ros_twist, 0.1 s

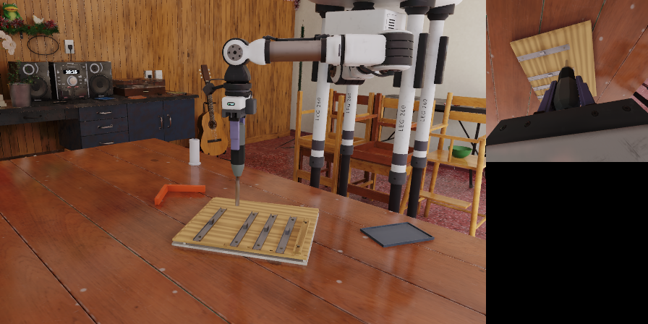R 721 -71 212, 0 1 -100, -92 -39 0, 34. Base. Camera 1498 557 439, -76 -60 -27, -62 78 2

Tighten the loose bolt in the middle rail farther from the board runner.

twist: {linear: {x: -0.040, y: 0.081, z: -0.010}, angular: {x: 0.00, y: 0.00, z: 0.00}}
gripper: {position: 0.000}
cmd_vel: {linear: {x: 0.000, y: 0.000}, angular: {z: 0.00}}
